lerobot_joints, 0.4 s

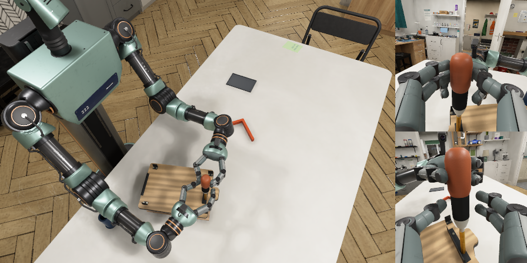R joints 38 8 55 95 -87 5, 640 -81 214, 13 99 -2, 99 -13 -2, 44, tips 0 -31 145, 12 30 147, -12 30 147. L joints 34 -9 69 79 -75 15, 640 -67 260, 21 -98 0, -98 -21 2, 28, tips 0 22 145, 12 -22 146, -12 -22 146. Torso joints 671. Base. Camera 833 -365 1088, -32 46 -83, 86 51 -5
{"right_j1.pos": 38.4, "right_j2.pos": 8.2, "right_j3.pos": 55.4, "right_j4.pos": 94.9, "right_j5.pos": -87.1, "right_j6.pos": 5.0, "right_grip.pos": 35, "right_thumb_x.pos": 0.0, "right_thumb_y.pos": -31.4, "right_thumb_z.pos": 145.0, "right_index_x.pos": 11.5, "right_index_y.pos": 30.4, "right_index_z.pos": 147.0, "right_middle_x.pos": -11.5, "right_middle_y.pos": 29.5, "right_middle_z.pos": 146.7, "left_j1.pos": 34.5, "left_j2.pos": -9.3, "left_j3.pos": 68.8, "left_j4.pos": 78.8, "left_j5.pos": -74.7, "left_j6.pos": 14.9, "left_grip.pos": 22, "left_thumb_x.pos": 0.0, "left_thumb_y.pos": 22.3, "left_thumb_z.pos": 145.3, "left_index_x.pos": 11.5, "left_index_y.pos": -22.3, "left_index_z.pos": 145.8, "left_middle_x.pos": -11.5, "left_middle_y.pos": -22.3, "left_middle_z.pos": 145.7, "t1.pos": 671.1, "forward.pos": 0.0, "left.pos": 0.0, "turn_left.pos": 0.0}

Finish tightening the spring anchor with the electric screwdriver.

{"right_j1.pos": 35.4, "right_j2.pos": 8.3, "right_j3.pos": 61.1, "right_j4.pos": 94.8, "right_j5.pos": -83.7, "right_j6.pos": 7.9, "right_grip.pos": 35, "right_thumb_x.pos": 0.0, "right_thumb_y.pos": -30.6, "right_thumb_z.pos": 145.0, "right_index_x.pos": 11.5, "right_index_y.pos": 30.6, "right_index_z.pos": 147.0, "right_middle_x.pos": -11.5, "right_middle_y.pos": 30.2, "right_middle_z.pos": 146.7, "left_j1.pos": 37.5, "left_j2.pos": -8.6, "left_j3.pos": 64.8, "left_j4.pos": 80.8, "left_j5.pos": -77.4, "left_j6.pos": 13.5, "left_grip.pos": 10, "left_thumb_x.pos": 0.0, "left_thumb_y.pos": -9.4, "left_thumb_z.pos": 129.5, "left_index_x.pos": 11.5, "left_index_y.pos": 4.8, "left_index_z.pos": 134.7, "left_middle_x.pos": -11.5, "left_middle_y.pos": 5.3, "left_middle_z.pos": 134.3, "t1.pos": 671.3, "forward.pos": 0.0, "left.pos": 0.0, "turn_left.pos": 0.0}
